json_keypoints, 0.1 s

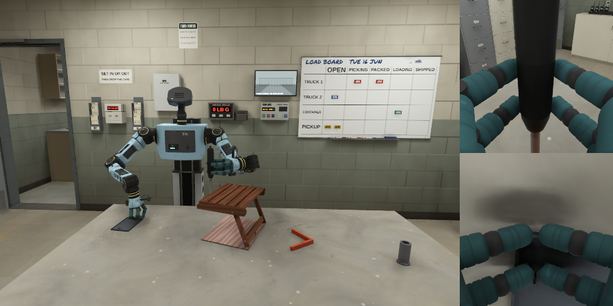R 474 -143 3, 0 18 -98, 100 0 0, 3, tips 19 -10 109, 19 10 109, -19 10 109, -19 -10 109. L 673 273 349, 57 -82 0, -82 -57 0, 21, tips 19 19 130, 19 -19 130, -19 -19 130, -19 19 130. Base. Camera 1825 425 625, -98 -6 -18, -6 100 0
{"right": {"points": [473.5, -164.3, 120.8, 462.2, -143.2, 2.7, 485.6, -143.2, 2.7], "thumb": [18.6, -9.9, 108.8], "index": [18.6, 9.7, 108.8], "middle": [-18.6, 9.7, 108.9], "ring": [-18.6, -9.8, 108.9]}, "left": {"points": [604.0, 371.3, 348.4, 656.0, 261.2, 348.5, 689.9, 285.0, 348.6], "thumb": [18.6, 18.9, 129.9], "index": [18.6, -18.8, 129.7], "middle": [-18.6, -18.9, 129.9], "ring": [-18.6, 18.8, 129.7]}, "base": [0.0, 0.0, 0.000]}

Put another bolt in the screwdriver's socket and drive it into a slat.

{"right": {"points": [477.5, -164.0, 120.2, 466.2, -142.8, 2.1, 489.8, -142.8, 2.2], "thumb": [18.6, -10.1, 108.9], "index": [18.6, 10.1, 108.6], "middle": [-18.6, 9.8, 108.5], "ring": [-18.6, -9.9, 108.5]}, "left": {"points": [603.9, 371.2, 348.9, 662.0, 265.4, 349.0, 683.7, 280.6, 349.1], "thumb": [18.7, -3.8, 119.6], "index": [17.6, 15.7, 110.5], "middle": [-19.6, 16.5, 109.7], "ring": [-19.6, -17.0, 107.8]}, "base": [0.1, -0.2, 0.000]}
